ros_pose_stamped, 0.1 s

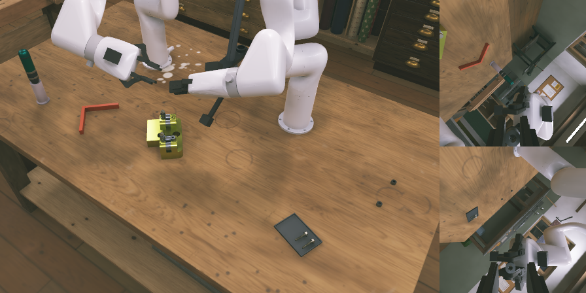R 440 25 311, -31 90 -29, -71 -1 71, 30. L 440 131 307, 28 -90 -32, 71 -2 70, 15. Camera 1063 694 947, -57 -39 -72, -57 82 1
right_pose: {position: {x: 0.4395, y: 0.0252, z: 0.3106}, orientation: {x: -0.408, y: 0.693, z: 0.582, w: 0.120}}
right_gripper: {position: 0.0303}
left_pose: {position: {x: 0.4400, y: 0.1313, z: 0.3070}, orientation: {x: 0.703, y: 0.405, z: -0.126, w: 0.571}}
left_gripper: {position: 0.0150}

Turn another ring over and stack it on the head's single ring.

right_pose: {position: {x: 0.4395, y: 0.0253, z: 0.3107}, orientation: {x: -0.408, y: 0.693, z: 0.582, w: 0.121}}
left_pose: {position: {x: 0.4388, y: 0.1106, z: 0.3096}, orientation: {x: 0.698, y: 0.408, z: -0.121, w: 0.576}}
left_gripper: {position: 0.0076}
